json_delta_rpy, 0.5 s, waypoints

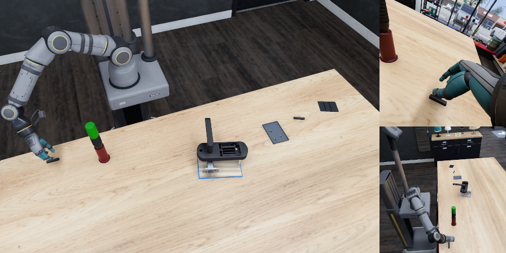R 352 -370 824, 2 38 -92, 99 -11 -2, 13, tips 13 21 105, 13 57 105, 6 36 63. Base. Camera 1124 -66 1789, -58 22 -79, 35 94 0

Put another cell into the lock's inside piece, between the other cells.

{"arm": {"position": {"x": -11.3, "y": -19.0, "z": -12.3}, "rotation": {"roll": -2.7, "pitch": -1.2, "yaw": 3.6}, "thumb": {"thumb_x": 0.2, "thumb_y": 0.1, "thumb_z": 0.0}, "index": {"index_x": -0.1, "index_y": 0.1, "index_z": 0.0}, "middle": {"middle_x": 0.0, "middle_y": 0.0, "middle_z": -0.4}}}
